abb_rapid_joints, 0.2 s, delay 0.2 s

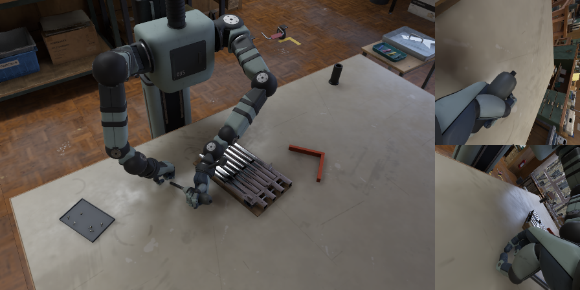R joints 127 20 -19 111 -39 -31 -119, 376 -248 -2, 6 2 -100, -26 97 0, 0, tips 15 30 91, 16 47 91, 5 37 55, -9 35 49. L joints 80 -3 66 73 -3 22 69, 547 -253 73, 31 -93 21, -46 5 89, 0, tips 31 -55 85, 16 -28 62, 5 -27 61, -7 -24 57. Torso joints 630. Base. Camera 1101 -506 939, -59 38 -71, 54 84 1
T_ROB_R: MoveAbsJ [126.6,20.0,-19.2,111.4,-39.1,-31.4,-118.9], vmax, fine, tool0;
T_ROB_R: g_MoveTo 0.0;
T_ROB_R: Set_thumb [15.5,30.3,90.5];
T_ROB_R: Set_index [15.6,46.8,91.0];
T_ROB_R: Set_middle [5.3,37.3,54.8];
T_ROB_R: Set_ring [-8.6,34.9,49.2];
T_ROB_L: MoveAbsJ [80.1,-3.4,66.2,73.0,-3.2,21.6,69.0], vmax, fine, tool0;
T_ROB_L: g_MoveTo 0.0;
T_ROB_L: Set_thumb [30.7,-55.0,85.0];
T_ROB_L: Set_index [16.3,-28.1,62.0];
T_ROB_L: Set_middle [4.6,-27.2,61.2];
T_ROB_L: Set_ring [-7.1,-23.9,57.3];
Set_torso [629.8];
Set_base [0.0,0.0,0.0];

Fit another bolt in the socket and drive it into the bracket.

T_ROB_R: g_MoveTo 0.2;
T_ROB_R: Set_thumb [15.0,29.6,90.5];
T_ROB_R: Set_index [15.0,48.1,91.0];
T_ROB_R: Set_middle [5.4,35.3,59.3];
T_ROB_R: Set_ring [-8.6,33.7,54.2];
T_ROB_L: MoveAbsJ [80.3,-3.4,66.4,72.8,-2.6,21.3,69.3], vmax, fine, tool0;
T_ROB_L: Set_thumb [27.7,-63.8,79.4];
T_ROB_L: Set_index [18.0,-37.2,44.0];
T_ROB_L: Set_middle [4.7,-37.2,47.2];
T_ROB_L: Set_ring [-9.1,-34.9,42.3];
Set_base [-0.1,0.1,0.0];
